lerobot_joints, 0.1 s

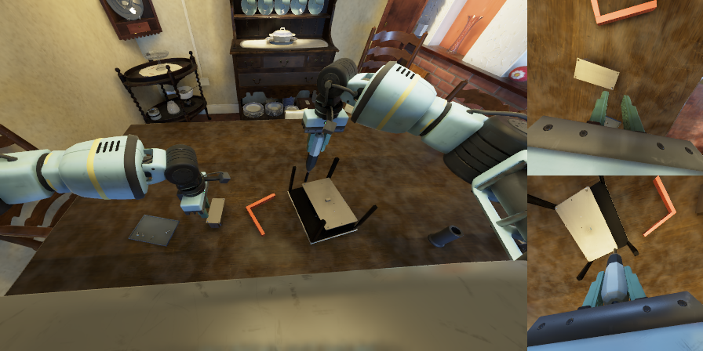R joints 101 32 -79 80 -97 96 -133, 565 -200 258, 1 0 -100, 1 100 0, 33. L joints 103 38 -105 110 81 -75 163, 430 163 134, 0 0 -100, -100 0 0, 24. Torso joints 476. Base. Camera 143 -5 632, 64 -4 -77, -6 -100 0
{"right_j1.pos": 101.4, "right_j2.pos": 32.1, "right_j3.pos": -79.2, "right_j4.pos": 80.0, "right_j5.pos": -96.5, "right_j6.pos": 96.1, "right_j7.pos": -132.7, "right_grip.pos": 30, "left_j1.pos": 102.7, "left_j2.pos": 38.5, "left_j3.pos": -104.9, "left_j4.pos": 109.6, "left_j5.pos": 80.7, "left_j6.pos": -74.6, "left_j7.pos": 163.0, "left_grip.pos": 22, "t1.pos": 475.9, "forward.pos": 0.0, "left.pos": 0.0, "turn_left.pos": 0.0}

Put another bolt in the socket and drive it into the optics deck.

{"right_j1.pos": 101.0, "right_j2.pos": 32.3, "right_j3.pos": -79.3, "right_j4.pos": 80.3, "right_j5.pos": -96.8, "right_j6.pos": 95.7, "right_j7.pos": -132.7, "right_grip.pos": 20, "left_j1.pos": 102.7, "left_j2.pos": 38.5, "left_j3.pos": -104.9, "left_j4.pos": 109.7, "left_j5.pos": 80.7, "left_j6.pos": -74.6, "left_j7.pos": 163.0, "left_grip.pos": 22, "t1.pos": 476.0, "forward.pos": 0.0, "left.pos": -0.2, "turn_left.pos": 0.0}
